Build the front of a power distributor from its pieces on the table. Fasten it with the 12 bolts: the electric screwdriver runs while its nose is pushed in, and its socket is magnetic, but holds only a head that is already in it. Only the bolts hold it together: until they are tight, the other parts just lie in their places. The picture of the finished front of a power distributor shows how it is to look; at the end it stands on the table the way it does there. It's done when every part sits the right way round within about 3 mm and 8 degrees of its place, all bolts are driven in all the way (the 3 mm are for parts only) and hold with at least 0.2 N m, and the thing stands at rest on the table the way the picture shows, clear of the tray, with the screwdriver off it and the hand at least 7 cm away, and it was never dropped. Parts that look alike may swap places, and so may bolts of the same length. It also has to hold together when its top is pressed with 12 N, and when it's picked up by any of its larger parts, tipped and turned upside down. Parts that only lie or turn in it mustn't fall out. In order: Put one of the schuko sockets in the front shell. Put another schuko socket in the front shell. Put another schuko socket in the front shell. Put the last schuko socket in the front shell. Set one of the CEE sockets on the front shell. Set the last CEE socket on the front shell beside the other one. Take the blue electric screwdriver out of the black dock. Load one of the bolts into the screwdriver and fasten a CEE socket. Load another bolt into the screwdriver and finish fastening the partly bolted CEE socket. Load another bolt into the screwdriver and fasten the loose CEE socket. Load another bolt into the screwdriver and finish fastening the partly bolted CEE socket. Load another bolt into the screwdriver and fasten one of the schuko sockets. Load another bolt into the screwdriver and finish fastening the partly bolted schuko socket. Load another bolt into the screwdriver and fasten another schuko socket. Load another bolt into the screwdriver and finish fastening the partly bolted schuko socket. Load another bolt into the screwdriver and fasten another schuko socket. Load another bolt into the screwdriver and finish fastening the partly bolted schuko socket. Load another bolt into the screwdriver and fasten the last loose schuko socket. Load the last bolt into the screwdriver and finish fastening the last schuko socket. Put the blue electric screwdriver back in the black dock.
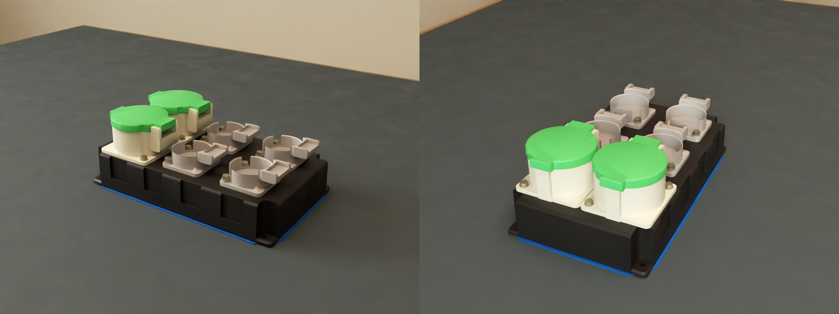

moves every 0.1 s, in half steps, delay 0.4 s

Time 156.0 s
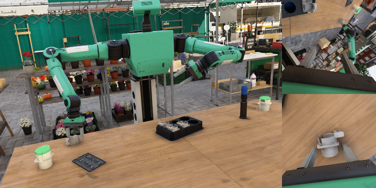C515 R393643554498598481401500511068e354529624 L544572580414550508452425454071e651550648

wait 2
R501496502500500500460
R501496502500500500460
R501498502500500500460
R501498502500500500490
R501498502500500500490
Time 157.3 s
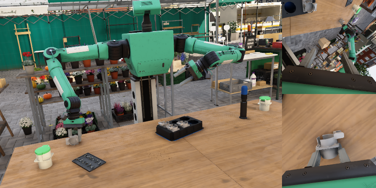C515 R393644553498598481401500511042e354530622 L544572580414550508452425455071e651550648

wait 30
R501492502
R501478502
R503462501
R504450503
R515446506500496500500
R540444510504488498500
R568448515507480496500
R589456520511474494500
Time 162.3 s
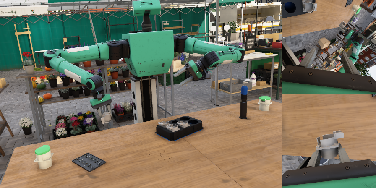C515 R442616564520598504414519452042e358532612 L544572580414550508452425454071e651550648

R600464527502458474500
R600460524502460474500
R600464527502462474500
R599462525499464473500e556510439
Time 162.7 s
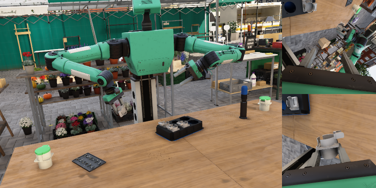C515 R463609569531594517437533430042e365534600 L544572580414550508452425455071e651549648

R599462525499466473500
R600462524499468473500
R599462523499470473500
R598466524497474474500
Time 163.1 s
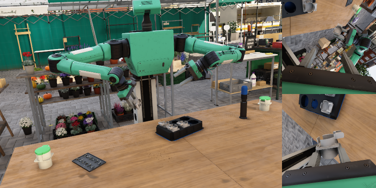C515 R484601574541587529467543416042e375537588 L544572580414550508452425454071e651550648

R595464523496478477500
R593464519497480479500
R582464516498484483500e568506462
R561468507499492489500
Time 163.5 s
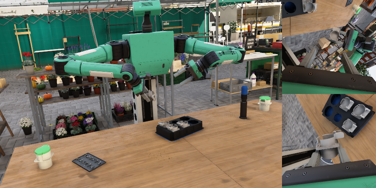C515 R505594579548579539496546411042e388539576 L544572580414550508452425454071e651551648

R539476501
R517490502
R504494503
R498498501 L499498503
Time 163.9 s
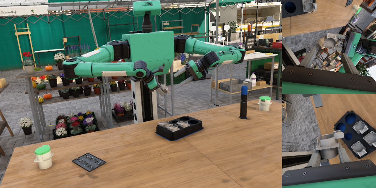C515 R524587583553572545516544412042e402542567 L544572580414550508452425454071e651551648

hold
hold
hold
hold
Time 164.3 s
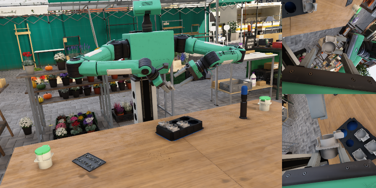C515 R529584583554571545518543411042e407541565 L544572580414550508452425454071e651550648

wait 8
L494502501
L480508502
L467516502
L455524505501500497500
L451528507
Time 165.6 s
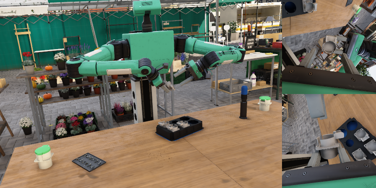C515 R529584583554571545518543411042e407541565 L544572580414550508452425454071e651550648

L459522504
L473514506
hold
hold
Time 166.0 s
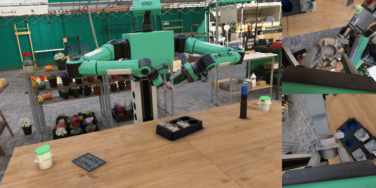C515 R529584583554571545518543411042e407541565 L537577581414551508451426454071e648552645

L501498502
L500498500498500501460
L498498501500500500460
L499498503500500500460
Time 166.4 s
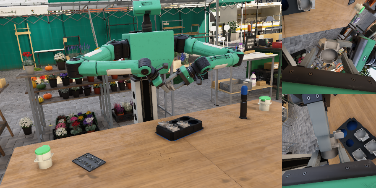C515 R529584583554571545518543411042e407541565 L532579581414551508451426454071e646554642

L499498503500500500490
L499498503500500500490
L499498503500500500490
hold
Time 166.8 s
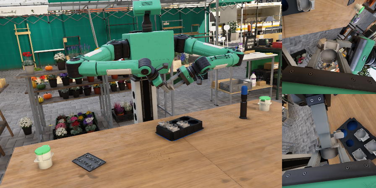C515 R529584583554571545518543412042e407542565 L532579581414551508451426454046e646554642

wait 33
R501498502500500500525
hold
hold
hold
R499498503
R492490498
